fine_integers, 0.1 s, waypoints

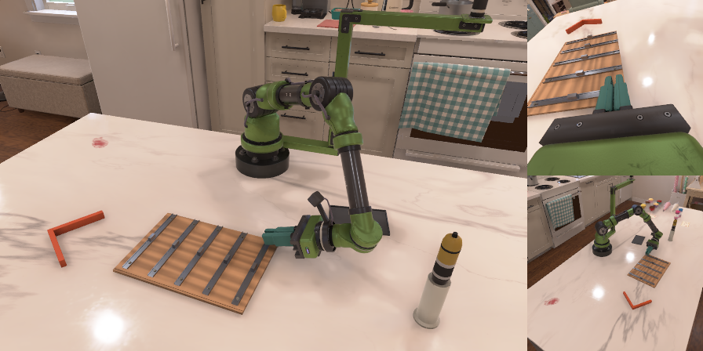R 353 141 33, -4 -95 -32, -100 4 -1, 6. Camera 988 351 632, -79 -28 -54, -33 95 -1
35297,14128,3275,14079,-14695,10192,612

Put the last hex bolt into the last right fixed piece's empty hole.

35297,14125,3780,14205,-14725,10166,1
